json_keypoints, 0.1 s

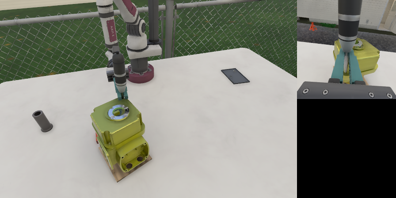R 423 -127 206, 99 3 -15, 3 -100 1, 10. Camera 866 -125 561, -74 15 -65, 22 97 -4
{"arm": {"points": [304.4, -130.2, 223.9, 422.5, -111.7, 205.5, 423.4, -141.5, 206.0]}}

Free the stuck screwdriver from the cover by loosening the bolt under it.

{"arm": {"points": [304.1, -131.8, 223.6, 422.0, -115.1, 205.7, 423.1, -135.1, 205.7]}}
